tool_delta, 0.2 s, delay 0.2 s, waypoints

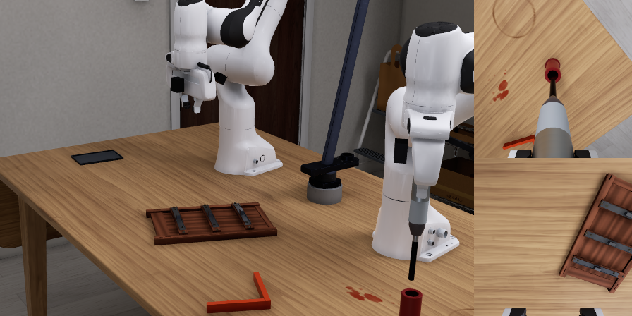R -116 494 1982, 0 100 0, 56 0 -83, 40. L 335 455 1262, 0 100 0, -19 0 -98, 32. Camera 774, 0 31 95, 100 -2 0

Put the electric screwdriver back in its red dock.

R500500500500500500500 L505499506501501500468
